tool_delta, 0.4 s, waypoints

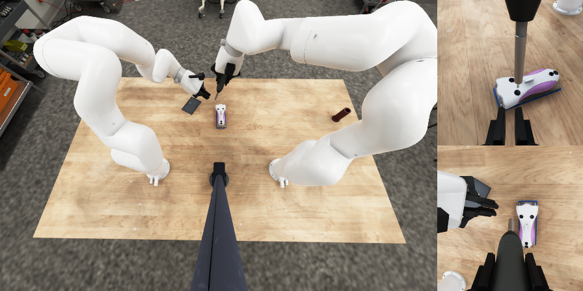R 20 512 526, -24 97 5, 97 24 0, 32. L -74 661 565, 76 60 -26, -31 -1 -95, 10. Camera 782, 0 93 36, 100 0 0

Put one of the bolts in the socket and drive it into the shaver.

R498519543473494500488 L496488564496523504500
